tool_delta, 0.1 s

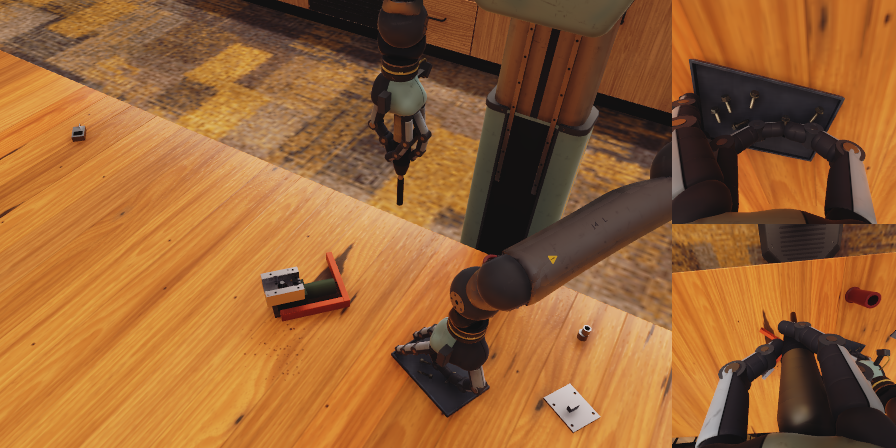R 106 654 895, 1 100 0, 84 -1 -54, 26, tips 0 -8 144, 23 3 146, 0 36 145, -23 2 145. L 196 910 583, -3 100 4, 69 5 -72, 0, tips 0 9 129, 23 -93 137, 0 -6 131, -23 -95 136. Base. Camera 1679, 0 69 73, 100 0 0

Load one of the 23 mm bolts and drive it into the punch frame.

R500500499500500500485t500520489i500498500m500478494r500500499 L499499487500500500500t500494496i500507504m500510493r500503503 B500500500
